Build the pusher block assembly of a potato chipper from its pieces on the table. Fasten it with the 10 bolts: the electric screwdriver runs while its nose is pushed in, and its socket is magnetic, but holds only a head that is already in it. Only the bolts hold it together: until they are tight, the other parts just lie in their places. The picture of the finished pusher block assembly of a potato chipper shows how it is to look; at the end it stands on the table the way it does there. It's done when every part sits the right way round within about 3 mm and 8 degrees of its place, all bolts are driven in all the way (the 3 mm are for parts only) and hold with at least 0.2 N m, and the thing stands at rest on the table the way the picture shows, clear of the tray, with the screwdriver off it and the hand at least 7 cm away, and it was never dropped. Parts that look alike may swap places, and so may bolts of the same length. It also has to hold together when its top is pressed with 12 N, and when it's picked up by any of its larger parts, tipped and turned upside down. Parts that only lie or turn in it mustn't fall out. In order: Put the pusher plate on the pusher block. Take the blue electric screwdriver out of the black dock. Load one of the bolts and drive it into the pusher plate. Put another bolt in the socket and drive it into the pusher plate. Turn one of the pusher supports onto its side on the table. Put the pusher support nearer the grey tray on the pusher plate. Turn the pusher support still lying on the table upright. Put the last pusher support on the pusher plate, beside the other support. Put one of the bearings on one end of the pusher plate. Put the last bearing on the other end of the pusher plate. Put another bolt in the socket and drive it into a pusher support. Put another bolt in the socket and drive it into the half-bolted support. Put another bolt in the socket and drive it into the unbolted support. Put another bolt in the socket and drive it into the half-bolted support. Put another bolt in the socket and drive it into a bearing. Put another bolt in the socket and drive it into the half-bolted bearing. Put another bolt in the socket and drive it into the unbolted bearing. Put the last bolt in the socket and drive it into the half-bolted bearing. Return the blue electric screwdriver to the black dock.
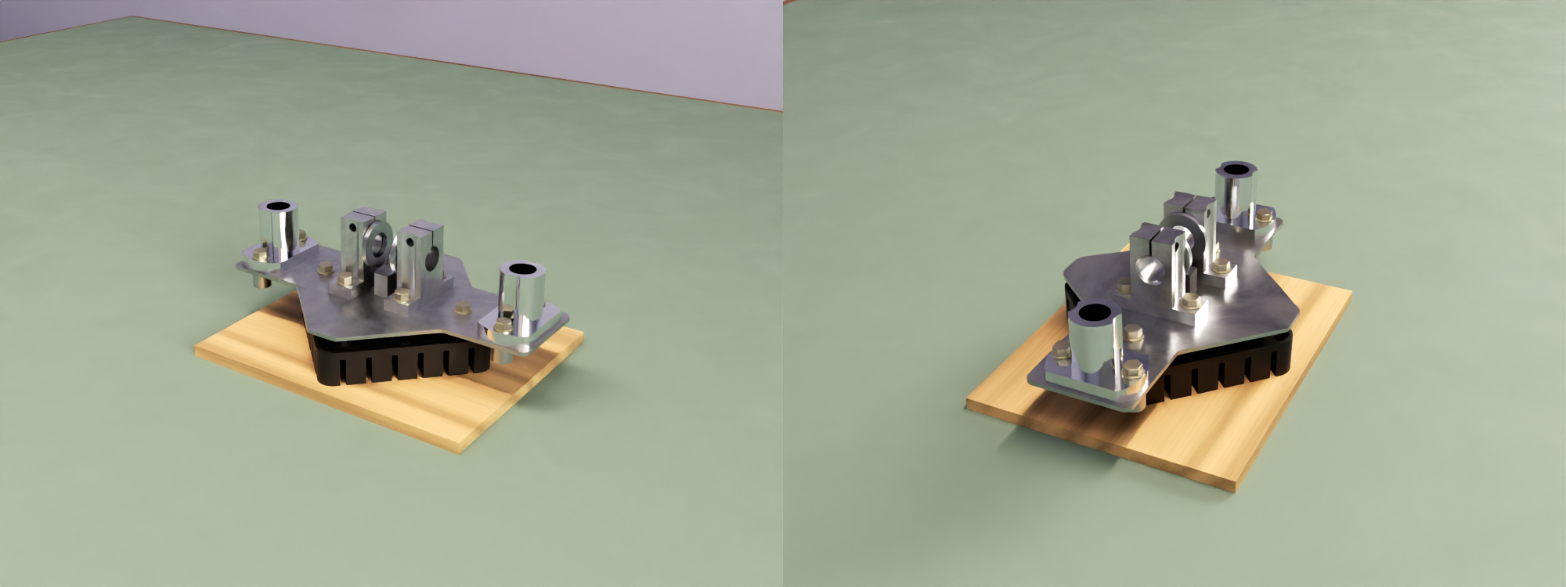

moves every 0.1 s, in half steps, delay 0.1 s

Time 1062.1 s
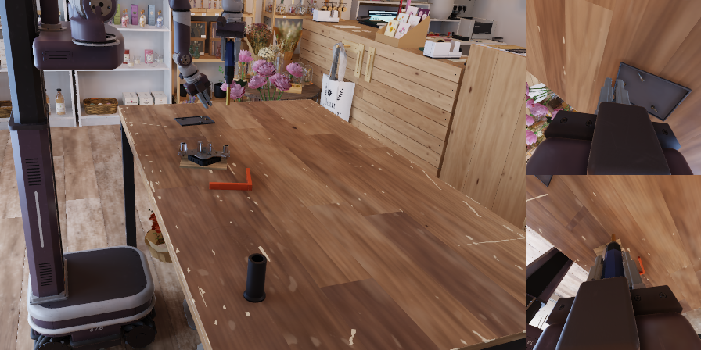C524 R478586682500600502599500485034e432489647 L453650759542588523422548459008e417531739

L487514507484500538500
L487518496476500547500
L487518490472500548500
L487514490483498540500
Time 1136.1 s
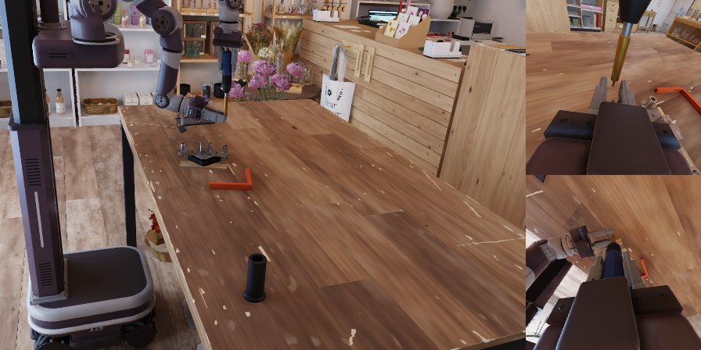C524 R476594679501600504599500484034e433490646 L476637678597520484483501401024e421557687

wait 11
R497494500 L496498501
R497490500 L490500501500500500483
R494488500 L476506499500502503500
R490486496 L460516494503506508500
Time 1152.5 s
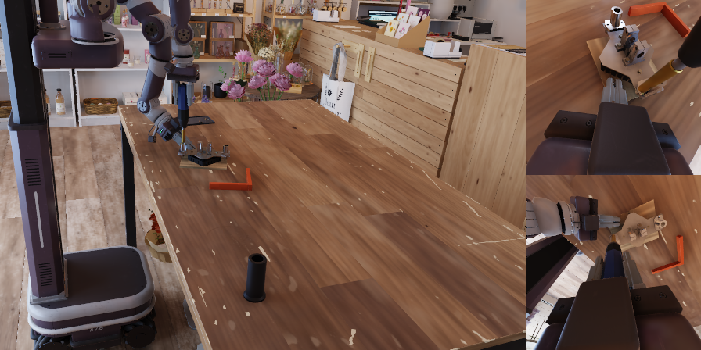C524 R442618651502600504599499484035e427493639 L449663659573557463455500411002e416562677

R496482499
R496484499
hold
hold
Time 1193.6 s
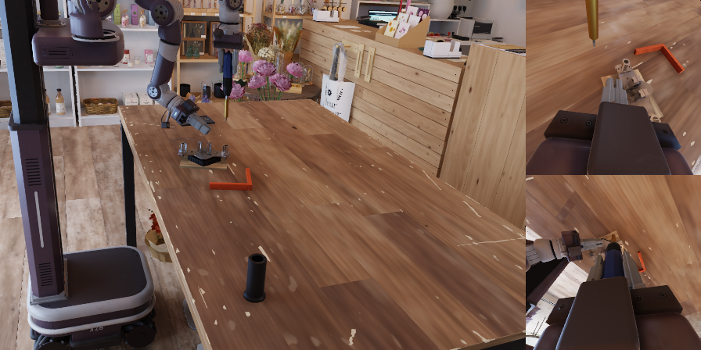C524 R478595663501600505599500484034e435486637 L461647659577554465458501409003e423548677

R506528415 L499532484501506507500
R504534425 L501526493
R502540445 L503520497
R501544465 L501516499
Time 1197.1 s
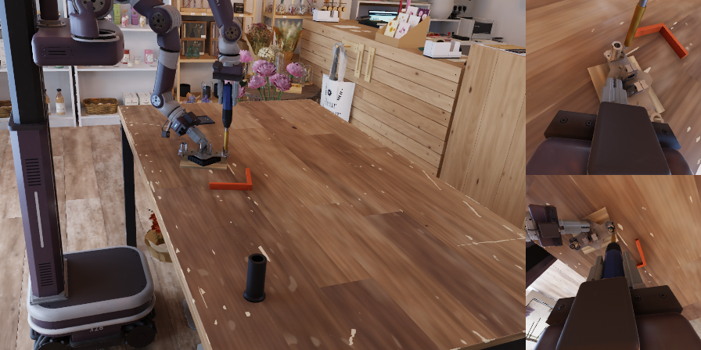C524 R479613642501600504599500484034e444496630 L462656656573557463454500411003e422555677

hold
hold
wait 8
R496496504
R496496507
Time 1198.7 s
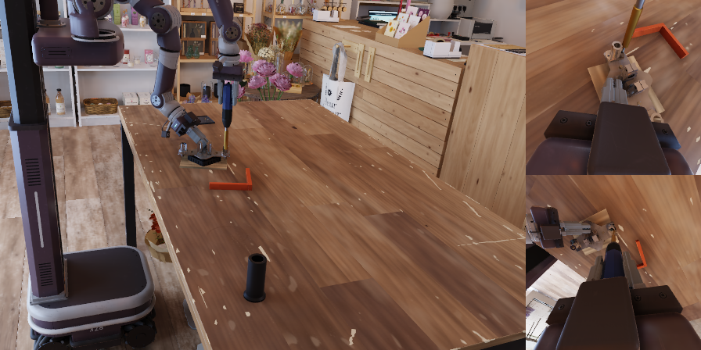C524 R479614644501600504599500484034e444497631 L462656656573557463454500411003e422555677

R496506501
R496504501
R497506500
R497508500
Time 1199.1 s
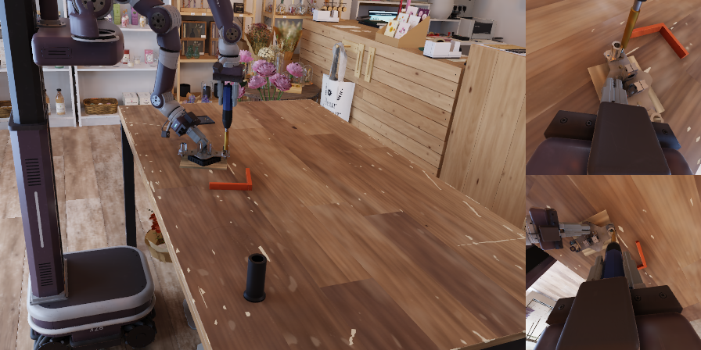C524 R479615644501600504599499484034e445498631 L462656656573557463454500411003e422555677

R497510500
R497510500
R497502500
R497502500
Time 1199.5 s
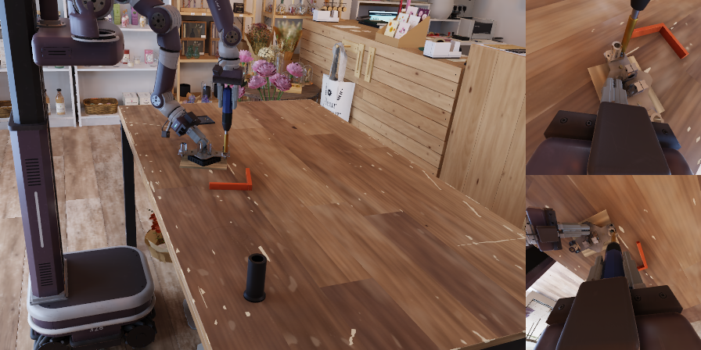C524 R479617644501600504599500484034e446499631 L462656656573557463454500411003e422555677

hold
hold
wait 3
R497504500
R499506501
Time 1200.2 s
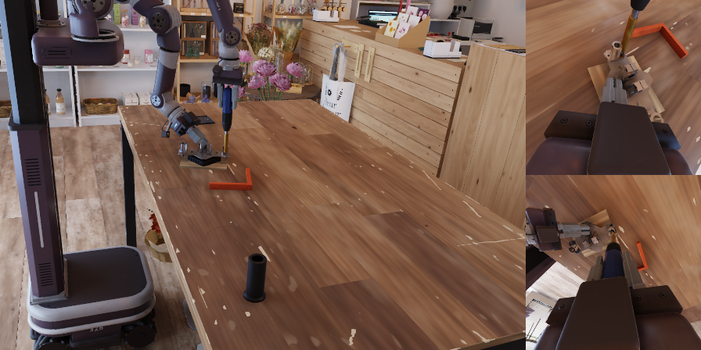C524 R479617644501600504599500484034e446499631 L462656656573557463454500411003e422555677

R499508501
R497510503
hold
hold
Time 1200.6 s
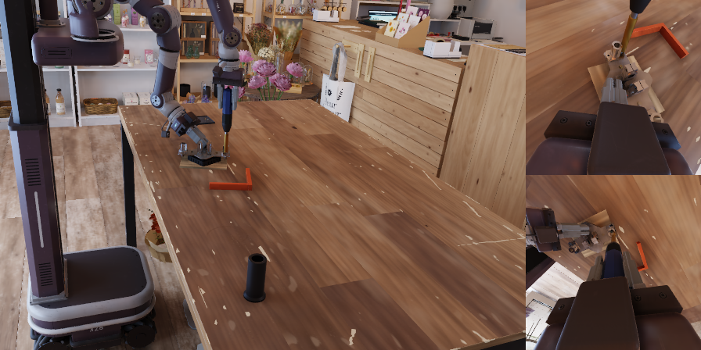C524 R479618644501600504599500484034e446500632 L462656656573557463454500411003e422555677

R497508500
hold
hold
hold
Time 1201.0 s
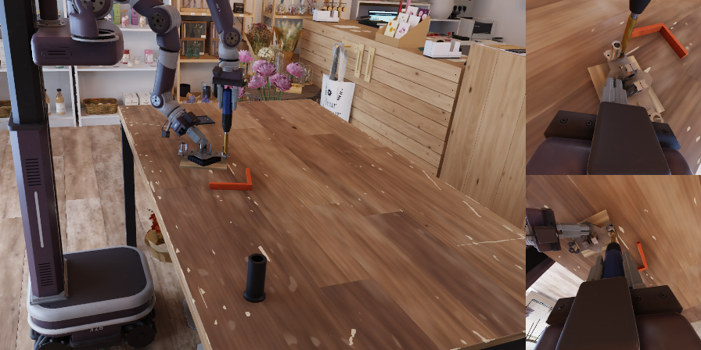C524 R479618644501600504599500484034e446500632 L462656656573557463454500411003e422555677

hold
R497506500
hold
R497508500
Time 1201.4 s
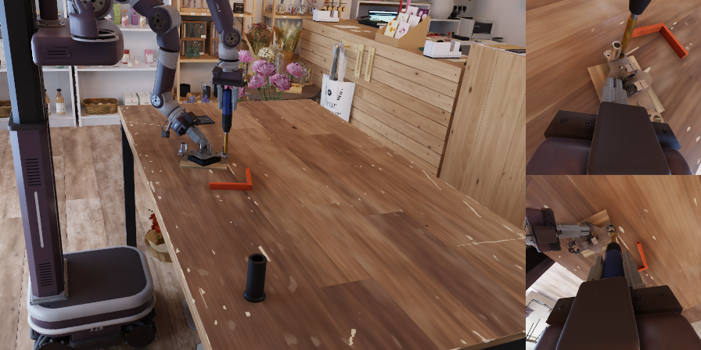C524 R479618644501600504599500484034e446500632 L462656656573557463454500411003e422555677

hold
hold
R497508500
hold
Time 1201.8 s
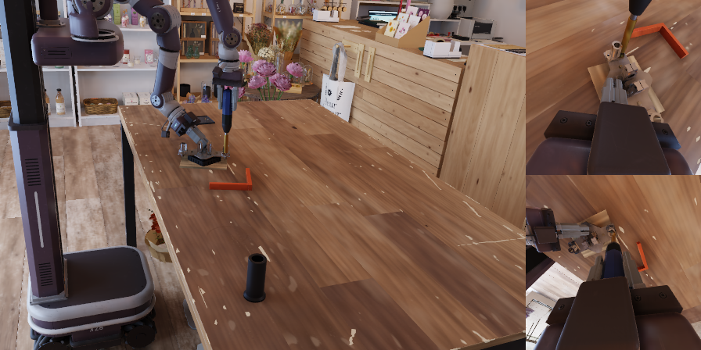C524 R479618644501600504599500484034e446500632 L462656656573557463454500411003e422555677

R497508500
hold
hold
hold
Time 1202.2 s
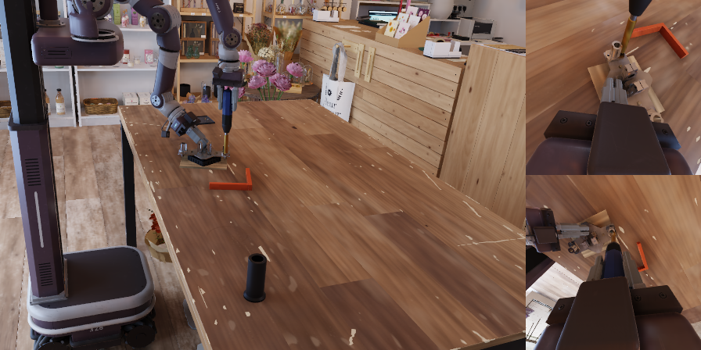C524 R479619644501600504599500484034e446501632 L462656656573557463454500411003e422555677

R497506503
hold
R496506501
hold
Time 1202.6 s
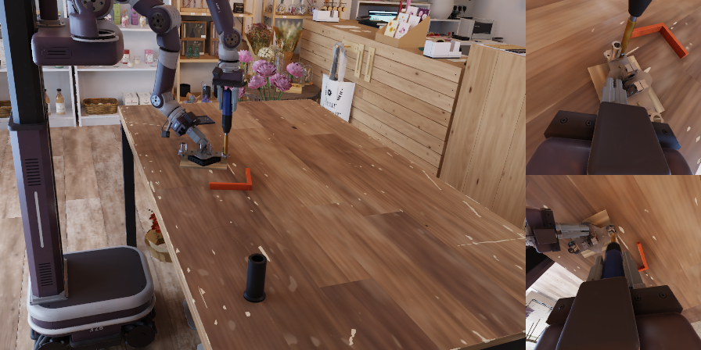C524 R479619644501600503599500484034e446501632 L462656656573557463454500411003e422555677

hold
hold
R497506503
hold
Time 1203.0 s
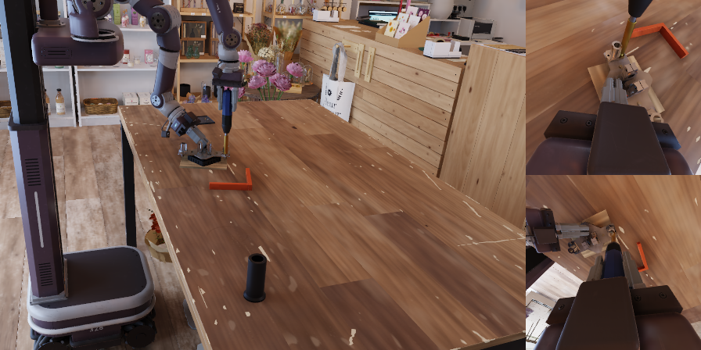C524 R479619644501600504599499484034e446501632 L462656656573557463454500411003e422555677

R496508501
hold
R497506500
R497506500503500500490
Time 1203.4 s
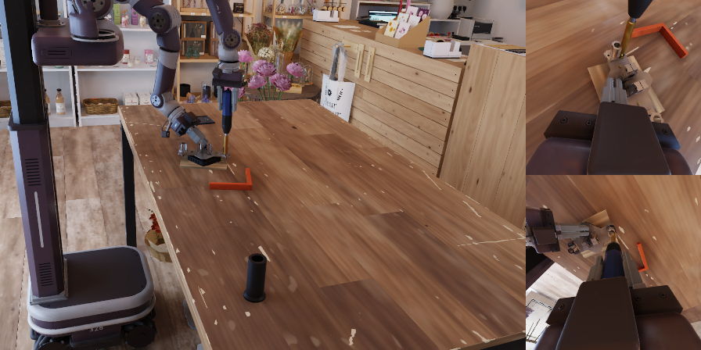C524 R479619644501600504599500485035e447501632 L462656656573557463454500411003e422555677

R496506501501502499490
R496506501500502500490
R496506501500500500490
R497506500
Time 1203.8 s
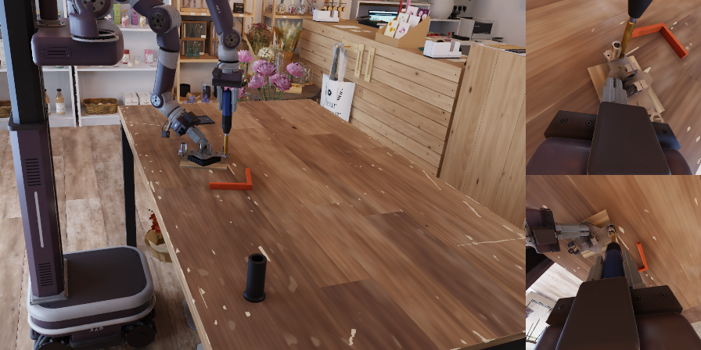C524 R479619644501600504599500484035e446501632 L462656656573557463454500411003e422555677

hold
hold
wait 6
R496504501
R497500500
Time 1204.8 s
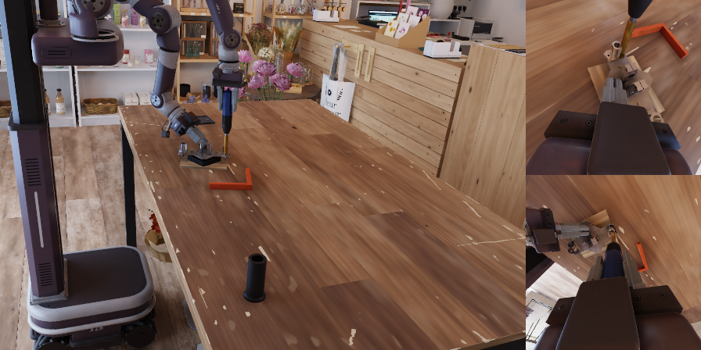C524 R479619644501600504599500484035e446501632 L462656656573557463454500411003e422555677

R497494500
R499488501
R497484503
R499482501
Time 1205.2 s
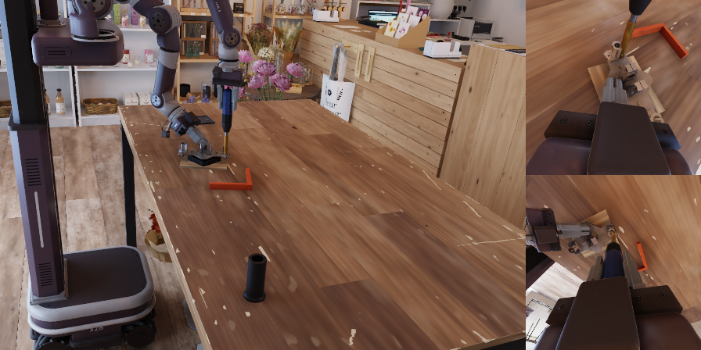C524 R479618644501600504599499484035e446500632 L462656656573557463454500411003e422555677

R499482501
R497490500503500500500
hold
R499496501
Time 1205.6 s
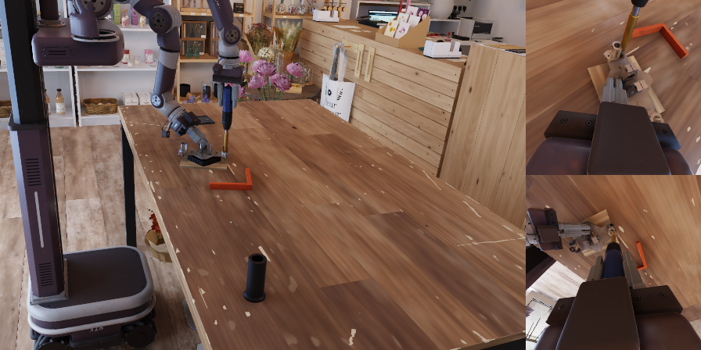C524 R479616644501600504599500484035e445498631 L462656656573557463454500411003e422555677

hold
hold
hold
hold
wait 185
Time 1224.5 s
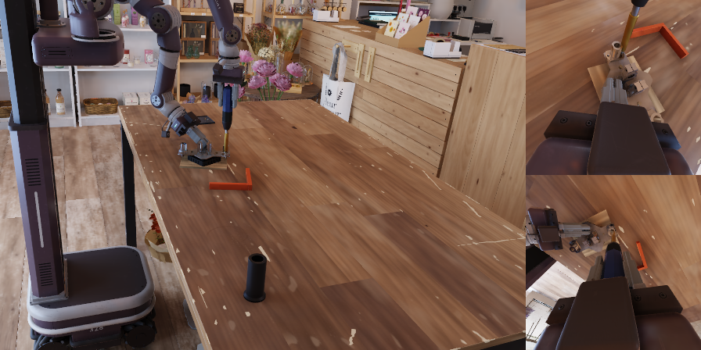C524 R479616644501600504599500484035e445498631 L462656656573557463454500411003e422555677

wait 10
R499494501
R499488501 L494496503
R497478500 L493486504
R496462499 L492468503
R496448496 L487454504
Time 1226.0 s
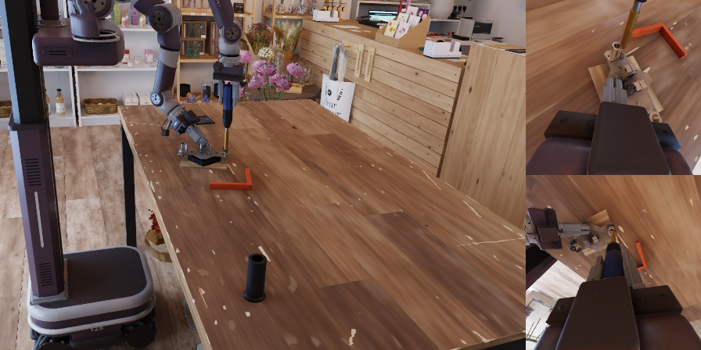C524 R479612644501600505599500484035e444495630 L461654656573558463454500411003e422551677

R496442487 L487438504
R492444477 L489428503
R482456459 L494426500
R473468442 L499432499
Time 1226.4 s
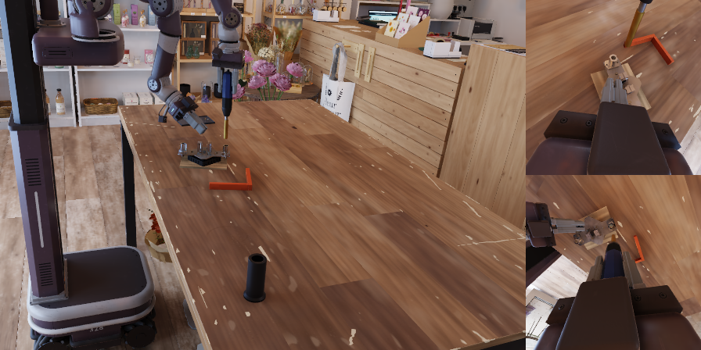C524 R478601639501600505599500484035e438487626 L459639657573558463455500411003e423538676

R469480424 L499450499
R466482409 L499468499
R465482405 L499486499
R463480407
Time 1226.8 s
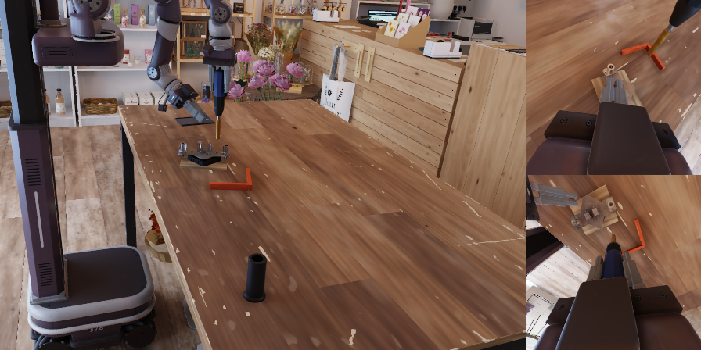C524 R472598621501600505599500484035e434481615 L459632656573558463454500411003e423530676

R465480408
R465482408
R466484407
R468486411
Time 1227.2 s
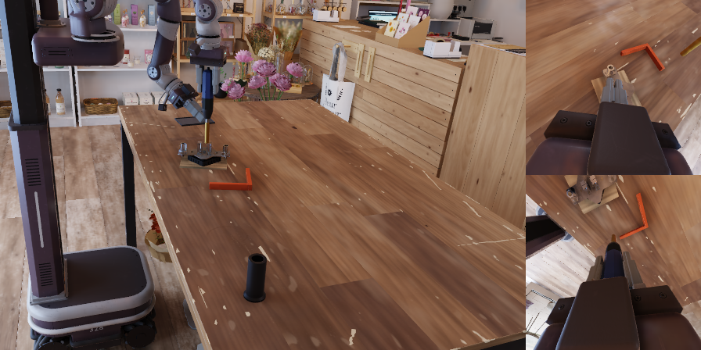C524 R465594601501600505599500484035e428478604 L459632656573558463454500411003e423530676

R469486415
R472490426
R480492446
R489494469
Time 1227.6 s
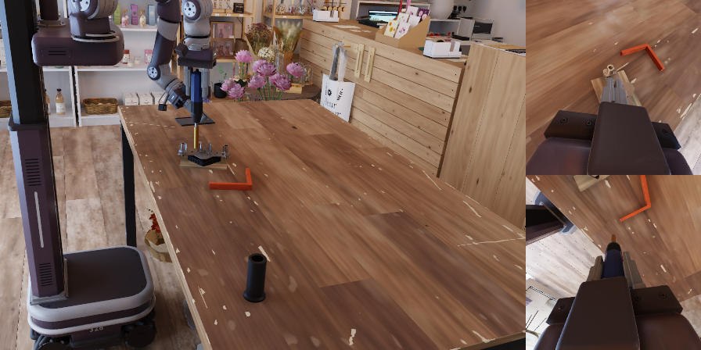C524 R460593585501600505599500484035e424476596 L459632656573558463454500411003e423530676

R494494486
hold
hold
hold
hold
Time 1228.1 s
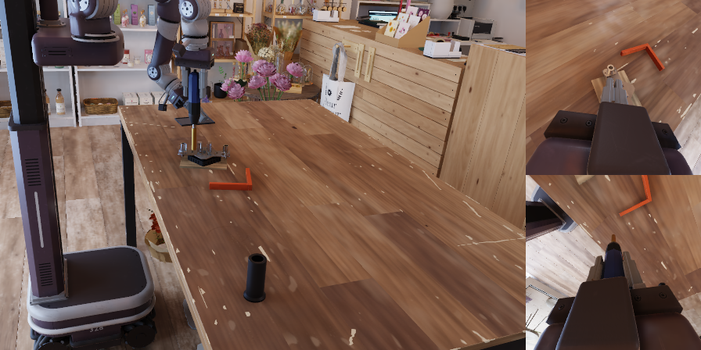C524 R459593583501600505599500484035e424476595 L459632656573558463454500411003e423530676

hold
B501496500
B504486500
B508472499
B511459499
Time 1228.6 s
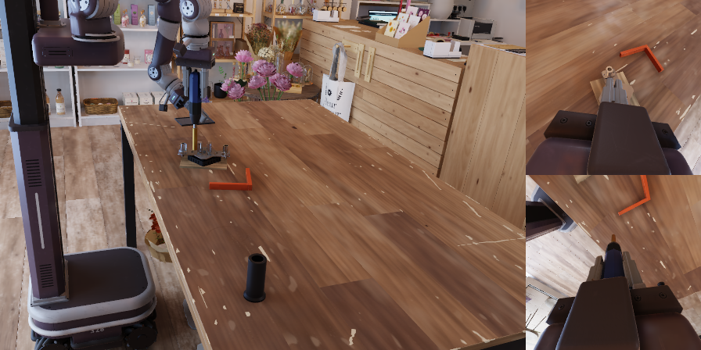C524 R462592580501600504599499484035e428476590 L462632653573557462454500411003e426531671

B513451499
B515446499
B515445498
B514449498
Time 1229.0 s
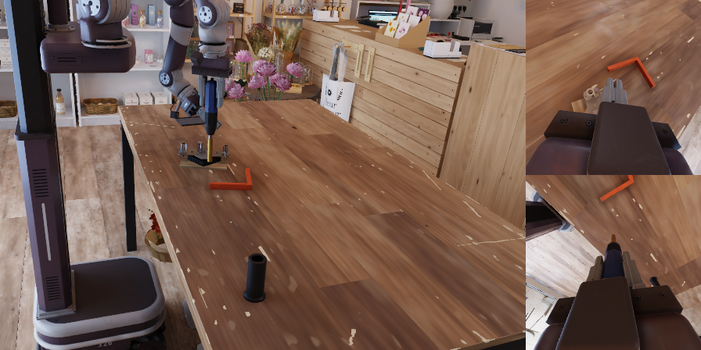C524 R476593559501600505599500484035e441477571 L477632632572558463454500411003e440530652

B512457499
B509469499
B505482500
hold
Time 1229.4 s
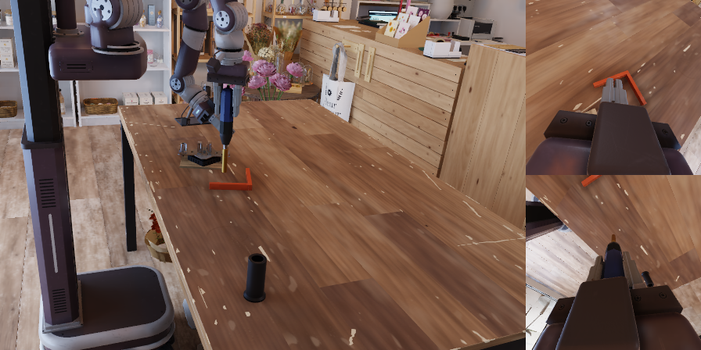C524 R485593547500600505599500483035e449476560 L485633620572558463454500411003e448530641

hold
R496494504499500499500
hold
hold
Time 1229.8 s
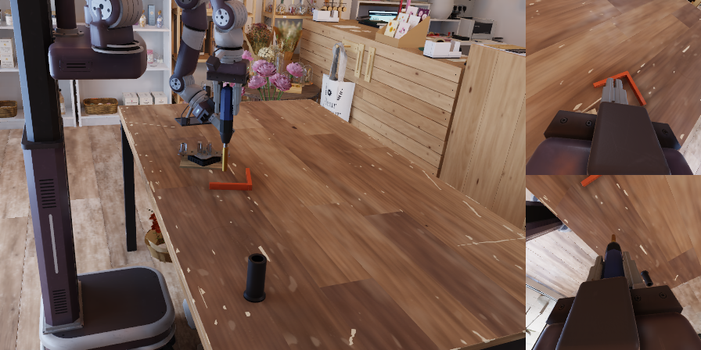C524 R484592548501600504599500484035e449476560 L485632621573558462454500411003e448531641

hold
hold
hold
hold
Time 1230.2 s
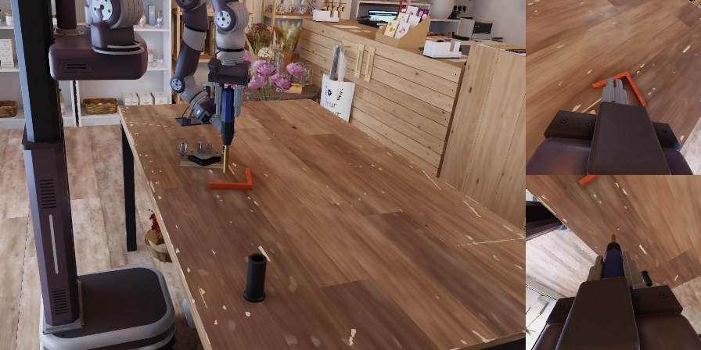C524 R484593548501600504599500483035e449476560 L485632621572558462454500411003e448530641

hold
hold
hold
hold
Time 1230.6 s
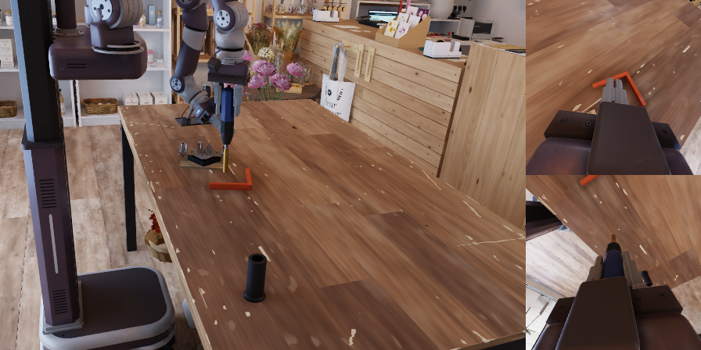C524 R485593548501600504599500483035e449476560 L485632621572558462454500411003e448530641

hold
hold
hold
hold
hold
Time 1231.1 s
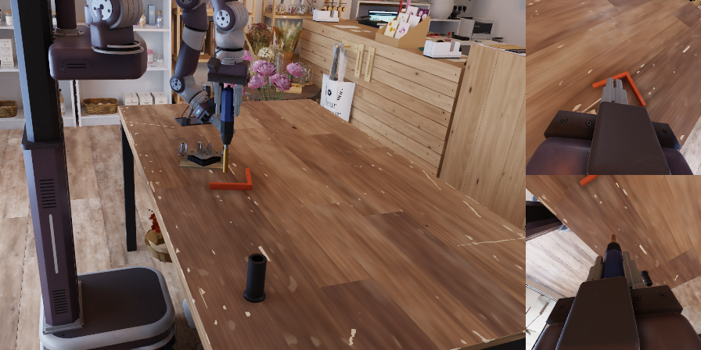C524 R484593548501600504599500483035e449476560 L485632621572558462454500411003e448530641

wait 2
L496498507499496501506
L491502523492488506500
L486506545484478510500
L479508575476462518500
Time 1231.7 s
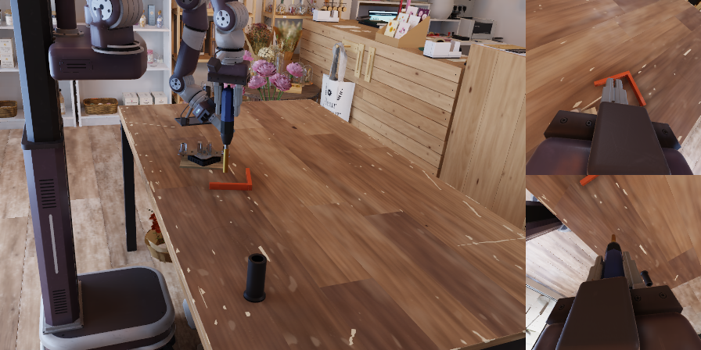C524 R484593548501600504599500483035e449476560 L484633625573559465462493408003e449531643

L472508596469448523500
L466508607463440523500
L463508610463436520500
L469510610465436518500
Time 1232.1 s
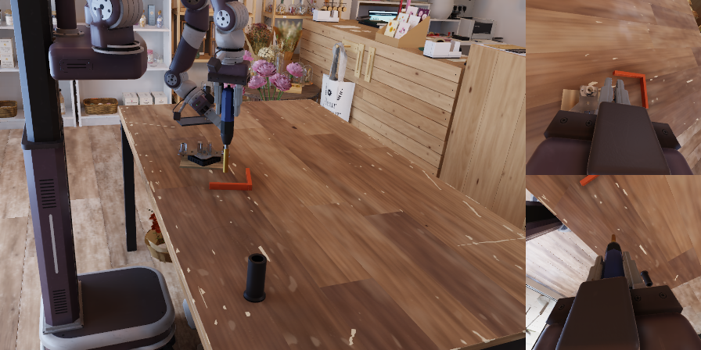C524 R484593548501600504599500483035e449476560 L477635647575564481504466406008e451532656

L474510610466436517500
L476508614465434515500
L474508613467432513500
L473510614467430510500
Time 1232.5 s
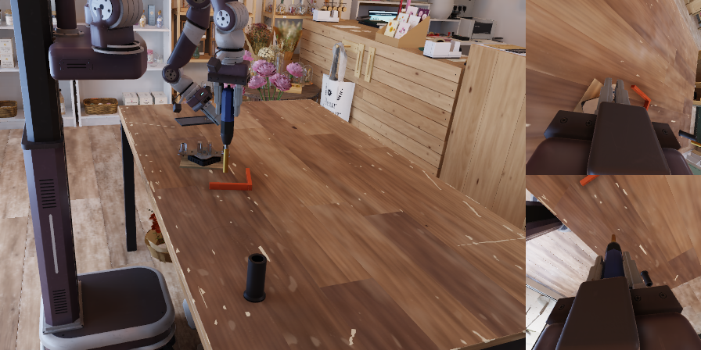C524 R485593548501600504599500483035e449476560 L472637670572569499550448431008e450532673

L471512610469432508500
L470512612469430506500
L467512609470430504500
L464512609469430503500
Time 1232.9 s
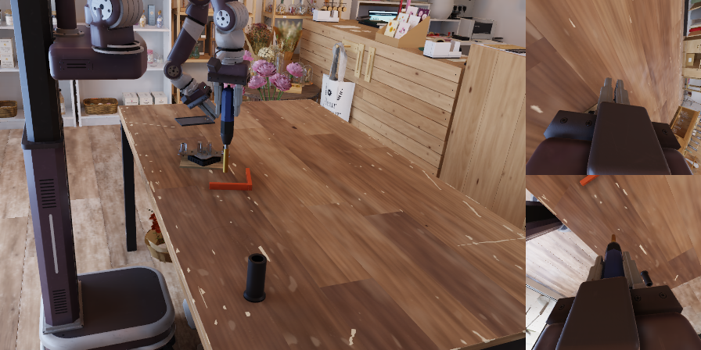C524 R484593548501600504599500483035e449476560 L466640693565574517576439477008e446531690

L464512609470430501500
L464510609473432499500
L464510612472430497500
L467512609470428496500
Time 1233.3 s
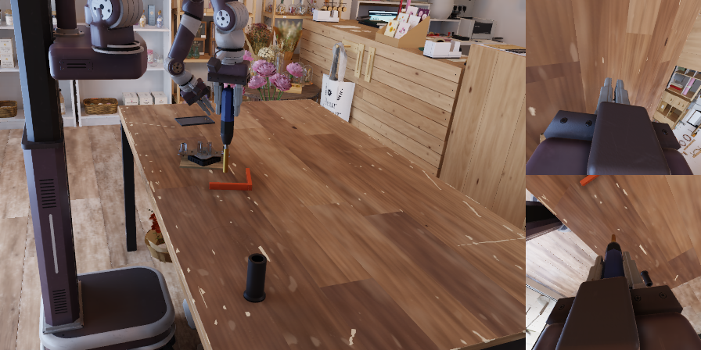C524 R484593548501600504599500483035e449476560 L459643716553579530574439530008e439529706

L470514603473430493500
L469512602475430491500
L467510603475430491500
L467508603473430490500
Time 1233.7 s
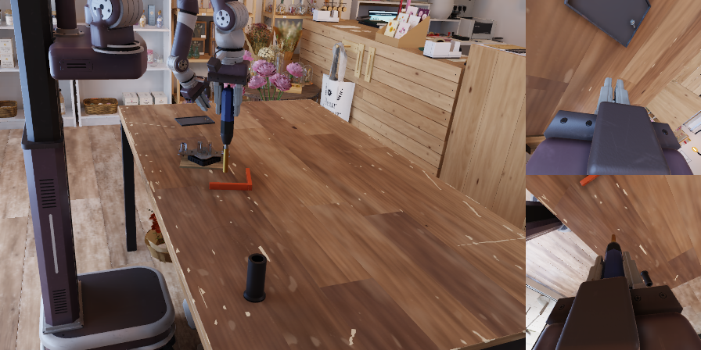C524 R484593548501600504599500483035e449476560 L452646737540583538542446573008e431529718

L467508600475432489500
L467504598476432487500
L473500586480440489500
L481502561486456491500
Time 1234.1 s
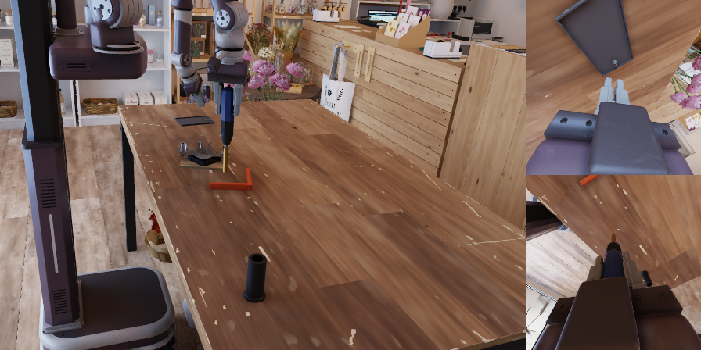C524 R484593548501600504599500483035e449476560 L446648757530587539497460592008e422529727

L487510535486472500500
L491516511473488515500
L493520496462498527500
L492520491455500531500
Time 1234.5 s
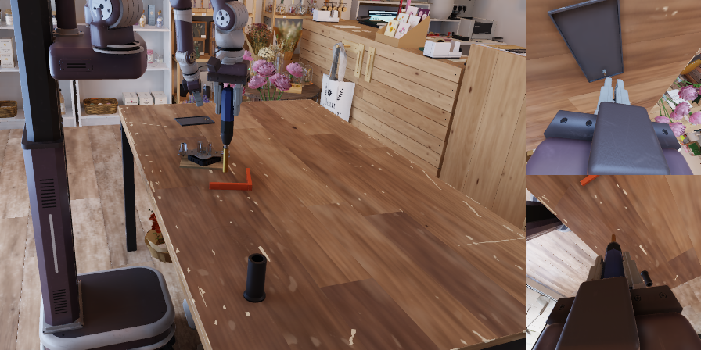C524 R484593548501600504599500483035e449476560 L444651761517595525488477597008e421530729

L493516490459498524500
L496510493475496506500
L500508494486492486500
L503508497492484475500
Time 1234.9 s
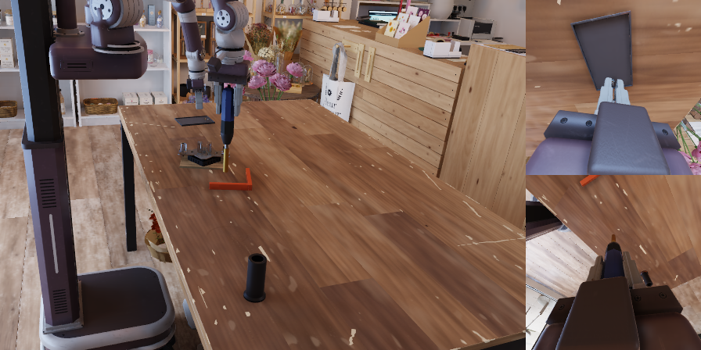C524 R484593548501600504599500484035e449476560 L444654760512599504485497599008e420535731

L506506500494480466500
L506508503501478467500
L504508504509478472500
L500510503510482482500
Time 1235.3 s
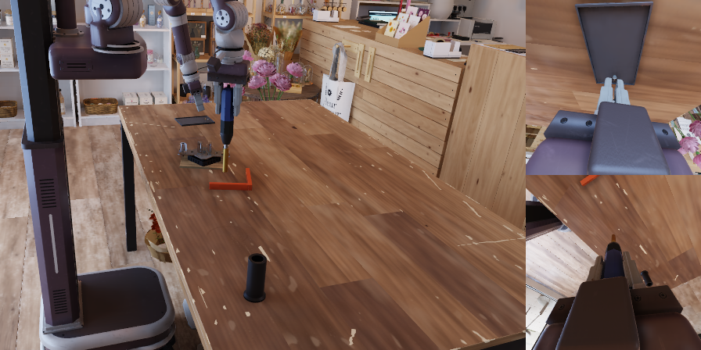C524 R484593548501600504599500483035e449476560 L446656760532594508470502596008e412539729

L497512500506490492500
L496510499
hold
hold
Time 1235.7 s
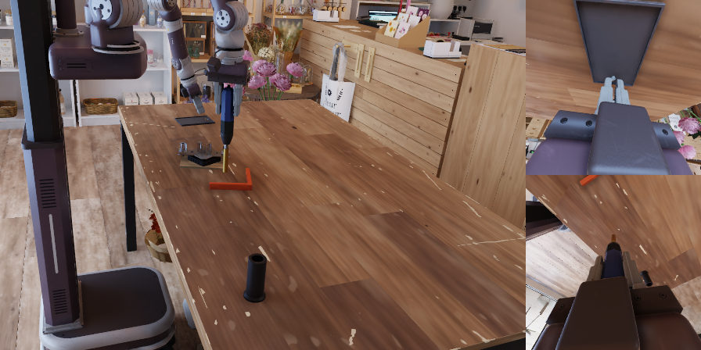C524 R484593548501600504599500483035e449476560 L446658760535593512466501594008e410542727

hold
hold
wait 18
L501500501
L508502503
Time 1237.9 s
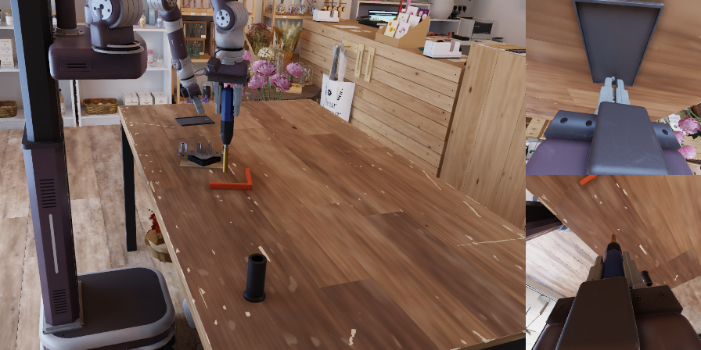C524 R484593548501600504599500483035e449476560 L446658760535593512466501594008e410542727

L517504506
L525506509501500499500
L530510510501502499500
L528516509
